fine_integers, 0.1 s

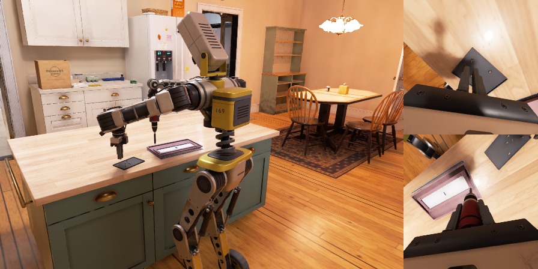R 490 -29 210, 0 1 -100, 50 87 0, 35. L 477 228 56, 0 0 -100, 53 -85 0, 8. Base. Camera -730 1027 620, 60 -74 -30, -77 -63 2
49012,-2942,21048,-8081,-30304,-79,3467,47724,22843,5616,30197,8616,-26,800,0,0,0

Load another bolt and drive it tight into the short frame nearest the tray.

48791,-2904,20548,-8083,-30307,-79,0,47724,22843,4916,30199,8615,-25,900,-1,1,-3
